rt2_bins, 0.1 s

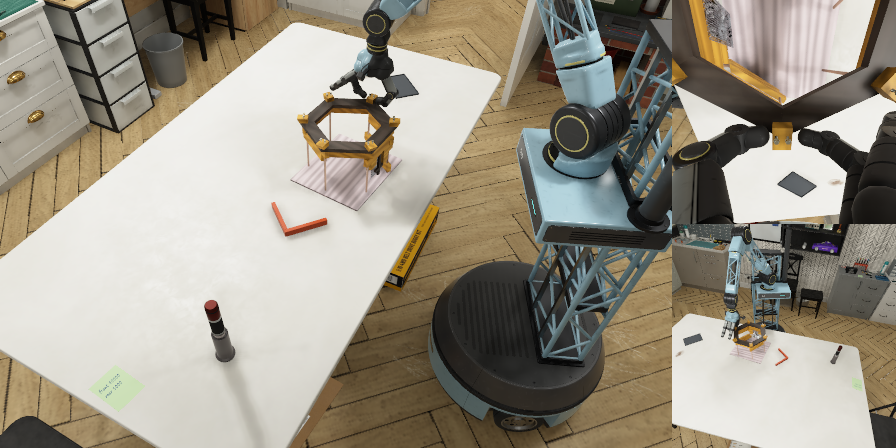R 594 -336 196, 4 -4 -100, 88 -46 6, 34, tips 0 -30 158, 30 125 157, 0 27 160, -30 123 158. Base. Camera 569 1095 1154, 6 -68 -73, -100 -10 0

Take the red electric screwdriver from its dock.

0 128 128 128 128 128 128 198 128 128 128 128 128 128 128 128 128 128 128 128 128 128 128
